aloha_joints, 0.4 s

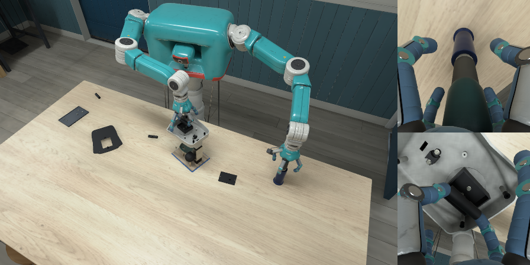R joints 98 6 -83 65 -83 77 16, 443 110 229, 4 8 -100, -48 -87 -9, 47, tips 0 -30 123, 76 0 122, 0 30 122, -75 0 122. L joints 56 73 -66 60 -86 76 -112, 485 580 139, -1 0 -100, -34 -94 0, 83, tips 0 48 123, 49 0 123, 0 -48 123, -49 0 123. Torso joints 485. Base. Camera 1230 432 1079, -64 -21 -74, -30 96 -1
[0.970, 1.272, -1.154, 1.054, -1.502, 1.326, -1.954, 0.66, 0.000, 0.048, 0.123, 0.049, 0.000, 0.123, 0.000, -0.048, 0.123, -0.049, 0.000, 0.123, 1.716, 0.106, -1.441, 1.131, -1.457, 1.343, 0.278, 0.37, 0.000, -0.030, 0.123, 0.076, 0.000, 0.122, 0.000, 0.030, 0.122, -0.075, 0.000, 0.122, 0.485, 0.000, 0.000, 0.000]

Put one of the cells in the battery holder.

[0.967, 1.268, -1.155, 1.048, -1.501, 1.324, -1.957, 0.66, 0.000, 0.049, 0.123, 0.048, 0.000, 0.123, 0.000, -0.049, 0.123, -0.049, 0.000, 0.123, 1.691, 0.103, -1.459, 1.149, -1.481, 1.308, 0.289, 0.25, 0.000, -0.023, 0.120, 0.076, 0.000, 0.121, 0.000, 0.020, 0.119, -0.076, 0.000, 0.122, 0.485, 0.000, 0.000, 0.000]
